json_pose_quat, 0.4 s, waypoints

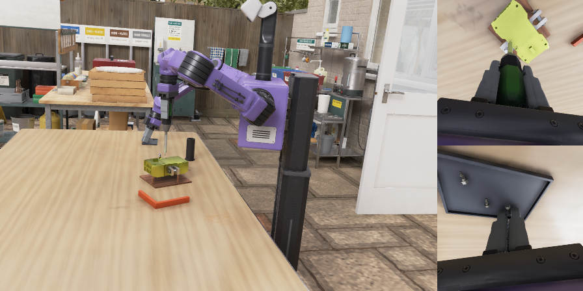R 609 -389 780, 33 24 -91, -58 81 0, 6. L 412 98 1017, 0 0 -100, 26 97 0, 32. Base. Camera 132 1656 1320, 4 -97 -25, -100 -6 7
{"right": {"position": [0.609, -0.389, 0.780], "rotation": [0.197, -0.299, 0.932, 0.065], "gripper": 0.006}, "left": {"position": [0.412, 0.098, 1.017], "rotation": [0.002, 0.131, 0.991, 0.000], "gripper": 0.032}, "base": [0.000, 0.000, 0.000]}

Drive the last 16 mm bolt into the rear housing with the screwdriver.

{"right": {"position": [0.608, -0.389, 0.779], "gripper": 0.003}, "left": {"position": [0.412, 0.099, 1.018], "gripper": 0.026}}
